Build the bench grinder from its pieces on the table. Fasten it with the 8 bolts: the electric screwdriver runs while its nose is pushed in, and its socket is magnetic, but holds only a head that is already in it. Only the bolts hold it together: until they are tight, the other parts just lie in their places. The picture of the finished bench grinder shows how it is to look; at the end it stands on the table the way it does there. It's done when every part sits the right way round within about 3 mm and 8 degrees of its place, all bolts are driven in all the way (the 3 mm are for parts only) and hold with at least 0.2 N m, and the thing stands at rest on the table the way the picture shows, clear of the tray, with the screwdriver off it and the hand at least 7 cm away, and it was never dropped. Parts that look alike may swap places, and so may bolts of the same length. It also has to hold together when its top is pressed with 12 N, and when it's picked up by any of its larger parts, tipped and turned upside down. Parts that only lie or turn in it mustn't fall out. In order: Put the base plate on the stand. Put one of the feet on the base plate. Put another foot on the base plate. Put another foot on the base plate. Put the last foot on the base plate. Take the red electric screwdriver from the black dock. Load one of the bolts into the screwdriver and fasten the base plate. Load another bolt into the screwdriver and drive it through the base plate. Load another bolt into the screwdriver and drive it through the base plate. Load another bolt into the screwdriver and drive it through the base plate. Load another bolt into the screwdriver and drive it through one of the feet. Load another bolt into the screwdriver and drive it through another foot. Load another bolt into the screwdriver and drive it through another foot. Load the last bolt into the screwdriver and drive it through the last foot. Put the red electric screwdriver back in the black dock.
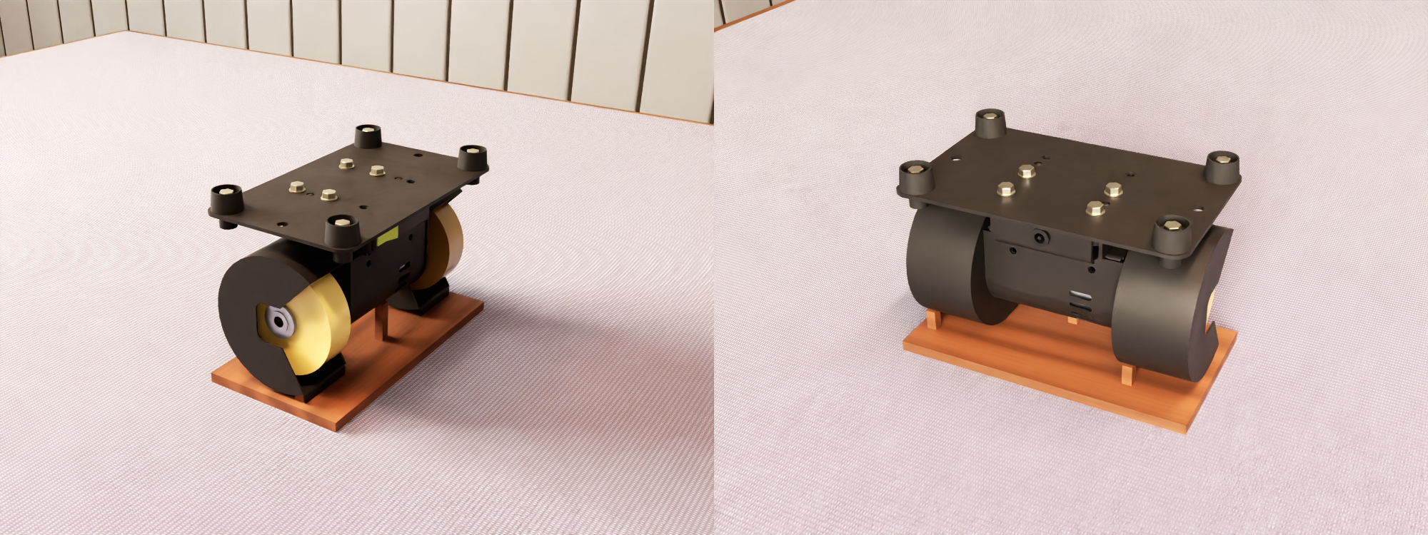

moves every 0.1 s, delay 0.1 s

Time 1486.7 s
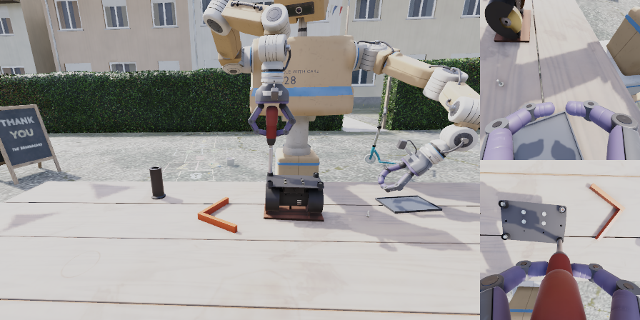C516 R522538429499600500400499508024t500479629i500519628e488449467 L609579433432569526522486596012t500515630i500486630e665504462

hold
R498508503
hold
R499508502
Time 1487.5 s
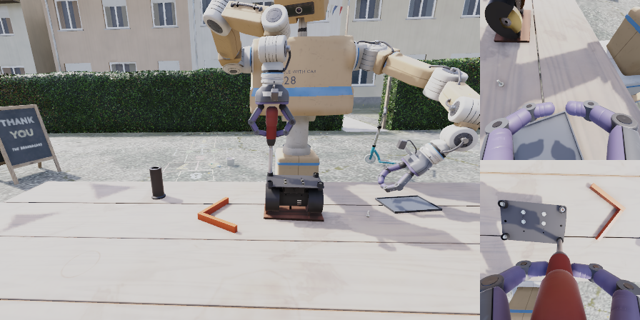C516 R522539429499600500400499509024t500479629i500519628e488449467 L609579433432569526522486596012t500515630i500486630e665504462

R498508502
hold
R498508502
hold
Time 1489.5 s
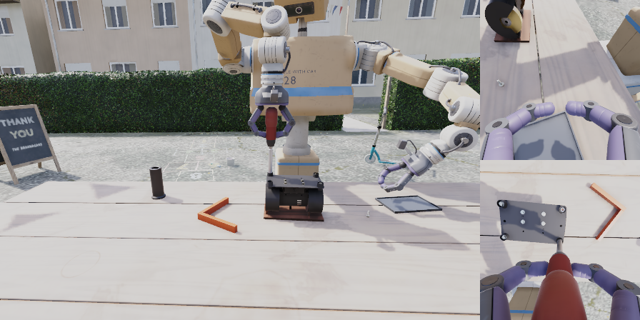C516 R522539429499600500400499508024t500479629i500520628e488450467 L609579433432569526522486596012t500515630i500486630e666504462

hold
hold
hold
hold
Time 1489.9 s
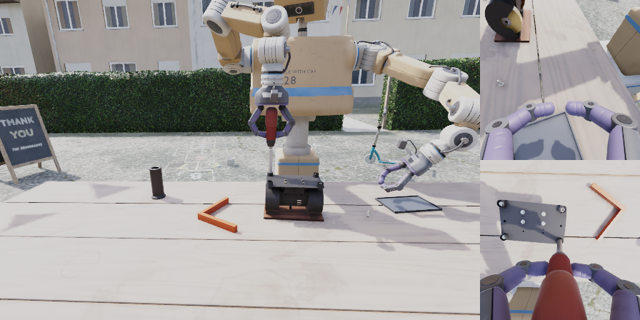C516 R522539429499600500400499508024t500479629i500520628e488450467 L609579433432569526522486596012t500515630i500486630e666504462

hold
hold
hold
hold
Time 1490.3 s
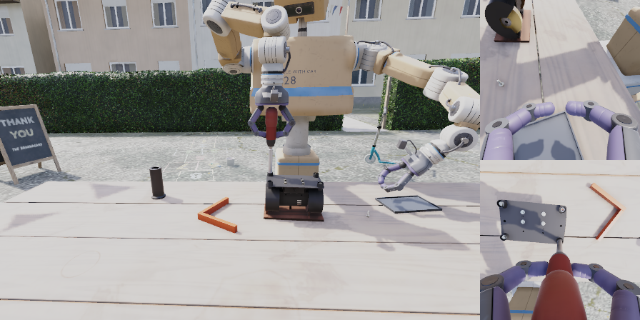C516 R522539429499600500400499508024t500479629i500520628e488450467 L609579433432569526522486596012t500515630i500486630e666504462

hold
hold
hold
hold
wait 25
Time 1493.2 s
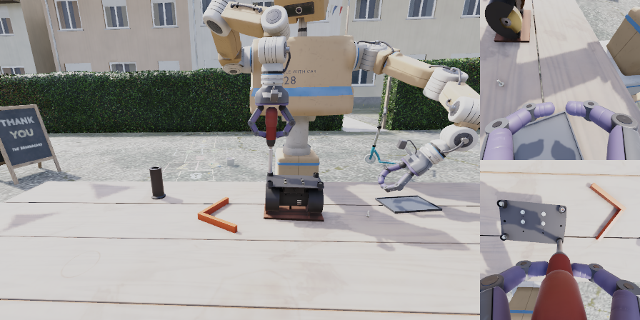C516 R522539429499600500400499509024t500479629i500520628e488450467 L609579433432569526522486596012t500515630i500486630e666504462

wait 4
R499504501
R499499501
R499491502e504493503
R498482503
R499474502t500514492i500478488
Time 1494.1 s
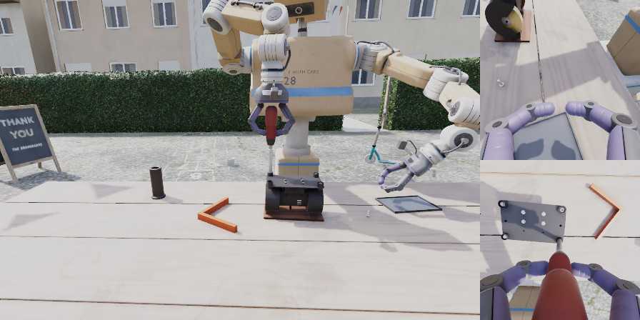C516 R522536429498600501400498508024t500479630i500519630e488447468 L609579432432569526522486596012t500515630i500486630e666504462

R499472502
R499480502
R499487501
hold
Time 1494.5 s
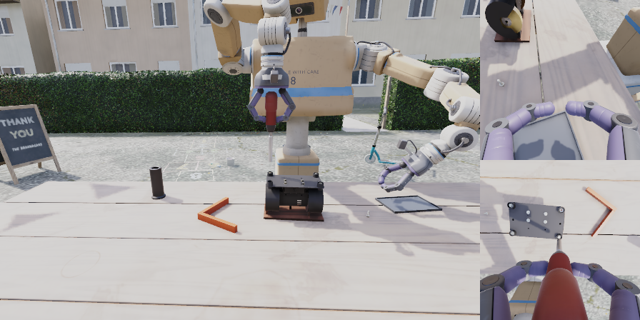C516 R522527429499600501400498508024t500479630i500519630e489442470 L609579433432569526522486596012t500515630i500486630e666504463

R499497502
hold
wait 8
Ri500478487
hold
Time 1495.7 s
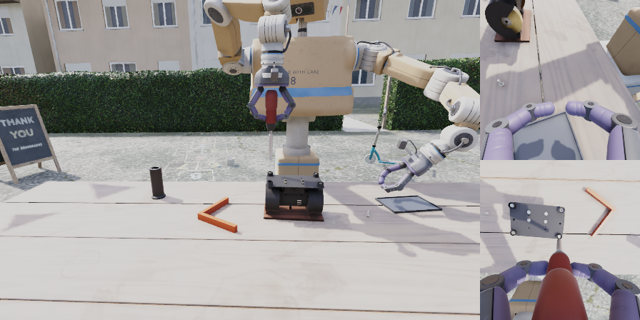C516 R522527429498600501400498508024t500479630i500519630e489442470 L609579432432569526522486596012t500515630i500486630e666504463

hold
hold
hold
hold
hold
hold
hold
hold
hold
hold
hold
hold
hold
hold
hold
hold
hold
hold
hold
hold
hold
hold
hold
hold
hold
hold
hold
hold
hold
hold
hold
hold
hold
hold
Rt500514492
hold
hold
hold
hold
hold
hold
hold
hold
hold
hold
hold
hold
hold
hold
hold
hold
hold
hold
hold
hold
hold
hold
hold
hold
hold
hold
hold
hold
hold
hold
hold
hold
hold
hold
hold
Ri500478486
hold
hold
hold
hold
hold
hold
hold
hold
hold
hold
hold
hold
hold
hold
hold
hold
hold
hold
hold
hold
hold
hold
hold
hold
hold
hold
hold
hold
hold
hold
hold
hold
hold
hold
hold
hold
hold
hold
hold
Rt500514493
hold
hold
hold
hold
Rt500514492
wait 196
Rt500514493
hold
hold
hold
hold
hold
hold
hold
hold
hold
hold
hold
hold
hold
hold
hold
hold
hold
hold
hold
hold
hold
hold
hold
hold
hold
hold
hold
hold
hold
hold
hold
hold
hold
hold
hold
hold
hold
hold
hold
hold
hold
hold
hold
hold
hold
hold
hold
hold
hold
hold
hold
hold
hold
Rt500514492
hold
hold
hold
hold
hold
hold
hold
hold
hold
hold
hold
hold
hold
hold
hold
hold
hold
hold
hold
hold
hold
hold
hold
hold
hold
hold
hold
hold
hold
hold
hold
hold
hold
hold
hold
hold
hold
hold
hold
hold
hold
hold
hold
hold
hold
hold
hold
hold
hold
hold
hold
hold
hold
hold
hold
hold
hold
hold
hold
hold
hold
hold
hold
hold
hold
hold
hold
hold
hold
hold
hold
hold
hold
hold
hold
hold
hold
hold
hold
hold
hold
hold
hold
hold
hold
hold
hold
hold
hold
hold
hold
hold
hold
hold
hold
hold
hold
hold
hold
hold
hold
hold
hold
hold
hold
hold
hold
hold
hold
hold
hold
hold
hold
hold
hold
hold
hold
hold
hold
hold
hold
hold
hold
hold
hold
hold
hold
hold
hold
hold
hold
hold
hold
hold
hold
hold
hold
hold
hold
hold
hold
hold
hold
hold
hold
hold
hold
hold
hold
hold
hold
hold
hold
hold
hold
hold
hold
hold
hold
hold
hold
hold
hold
hold
hold
hold
hold
hold
hold
hold
hold
hold
hold
hold
hold
hold
hold
hold
hold
hold
hold
hold
hold
hold
hold
hold
hold
hold
hold
hold
hold
hold
B500501497
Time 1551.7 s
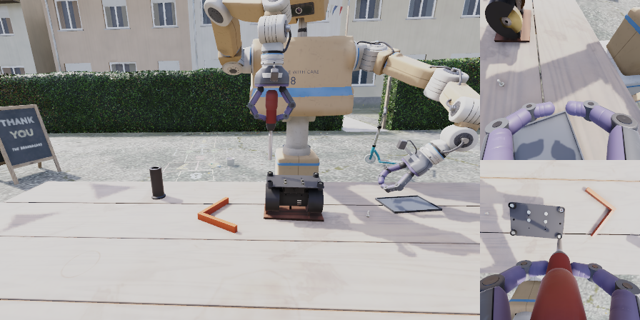C516 R522527429498600501400498508023t500479630i500519630e489442470 L609579432432569526522486596012t500515630i500486630e666504463

B500505484
B499510467
R500498501 B499513454
B499514450
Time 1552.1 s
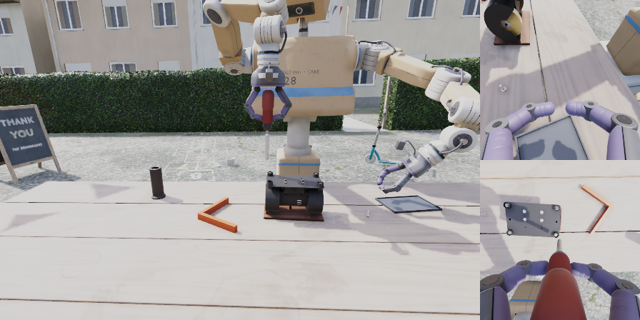C516 R517527432499600501401498515023t500479630i500519630e487442477 L604579430434569530529486595012t500515630i500486630e663504454

B499513458
B500508473
hold
hold
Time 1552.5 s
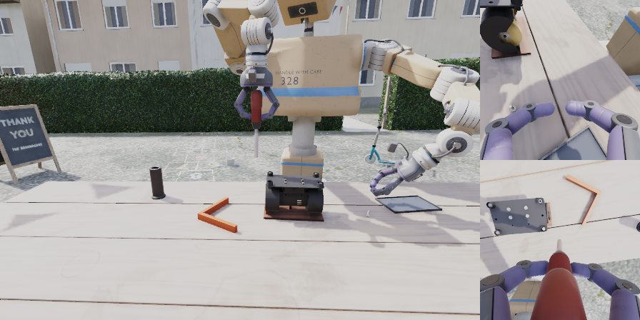C516 R512527437499600501403498526023t500479630i500519630e486442484 L598579426438569537539486591012t500515630i500486630e659504445

hold
hold
hold
hold
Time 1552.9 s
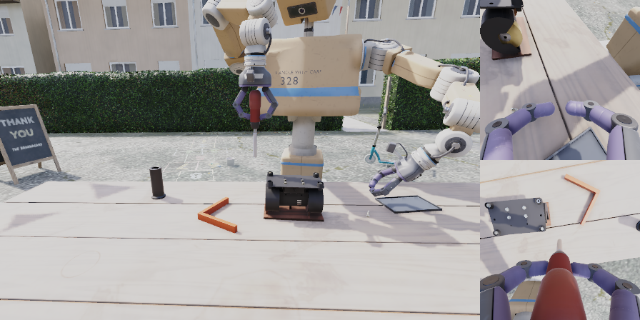C516 R511527437499600501403498526023t500479630i500519630e486442484 L598579426438569537539486591012t500515630i500486630e659504445

hold
hold
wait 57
L499498501
R499499503499500498500 L498497500499499498500
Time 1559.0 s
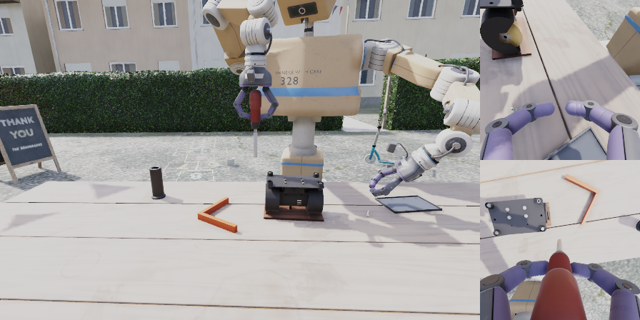C516 R511527437499600501403498526023t500479630i500519630e486442484 L598579426438569537538486591012t500515630i500486630e659504445

R498500505498500495500 L497497498497498494500t500499500i500501500
R497501508498500491500 L494497495496497491500t500496498i500504498
R495502510497500488500 L491496492495496488500t500493497i500509496
R495503511496500485500 L488496490494495485500t500490494i500515491
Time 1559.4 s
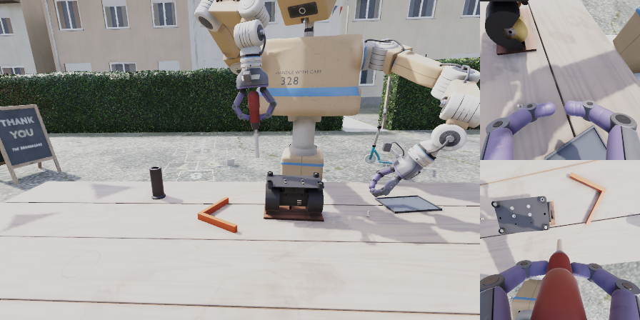C516 R511528439510599497404511526023t500479630i500519630e474444487 L595578422445578530533486594005t500511628i500489629e659503445

R496504512496500483500 L488496490493495483500t500491495i500514492
R496504513495501482500 L489496489493495483500t500492496i500511494e479486489
R496504513495501482500 L489498489493495483500t500495499i500507498
R497504513496500482500 L488499489492494483500t500498501i500504500e467483489
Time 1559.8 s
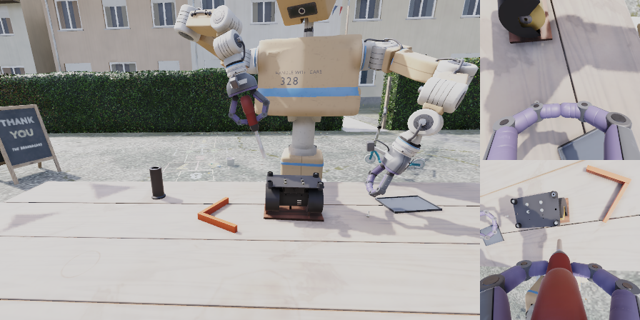C516 R510531444535593489410537525023t500479630i500519630e455452497 L591578417465592518522489597000t500507627i500495627e651498441

R497505512496500483500 L489500489492494483500t500504503i500496504
R498507512495500483500 L490502489492495483500
R499508510495500483500 L491505491493495483500
R500506507496500486500 L494508493494496486500
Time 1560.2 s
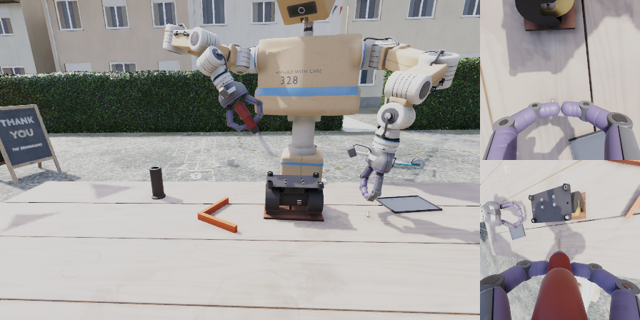C516 R510534448558580483423560521023t500479630i500519630e442463508 L587580411488599505512496599002t500510629i500492630e634493439

R501504505497500489500 L496511495495497489500
R503502504498500493500 L498515498497498493500
R502500502499500496500 L500516500498499496500
R502499501 L503515502
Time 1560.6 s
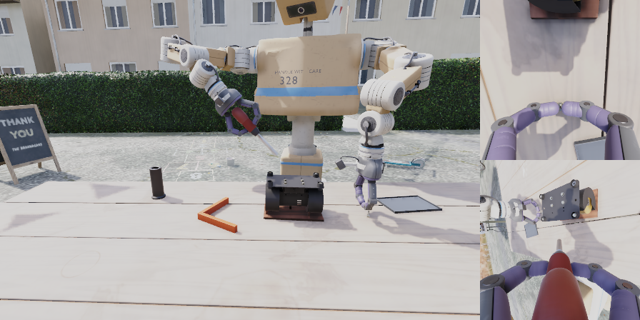C516 R510536449567572480430569519023t500479630i500519630e438469512 L585586409500600500509500600003t500510629i500491630e622496441

L504511503
L506508503
L507504501
L508501501
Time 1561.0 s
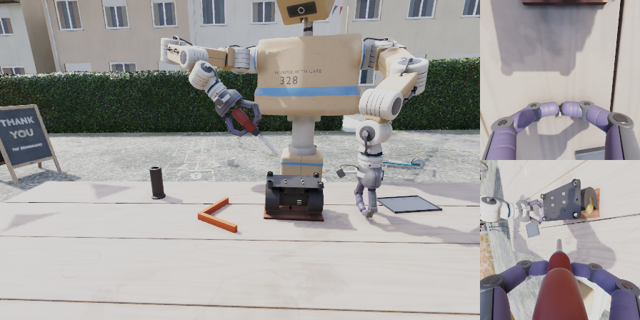C516 R510536449567572480431570519023t500479630i500519630e438469512 L587591409500600500509500600003t500510629i500491630e623498442

L508499501
L508499501
L508498501
L506496502
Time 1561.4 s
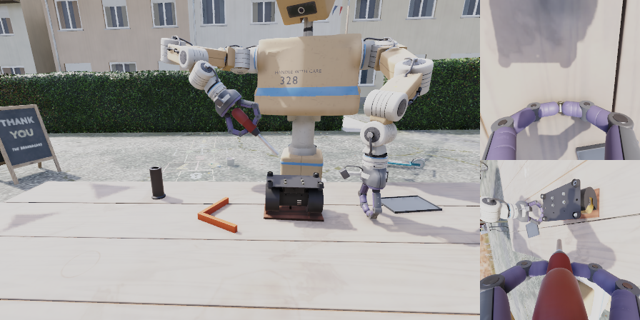C516 R510536449567572480431570519023t500479630i500519630e438469512 L590591409500600500509500600003t500510629i500491630e626498441

L505494502i500499500
L505492502
L506490502t500502500i500498500
L508490502i500498500
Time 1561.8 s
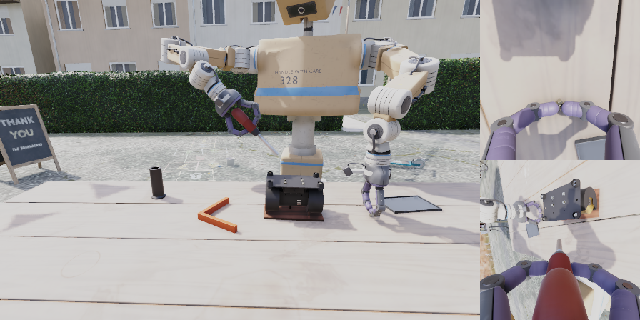C516 R510536449567572480431570519023t500479630i500519630e438469512 L592588409500600500509500600004t500511630i500490631e630497440

L508492501t500502500i500497500
L507495501i500498500
L504497501
hold
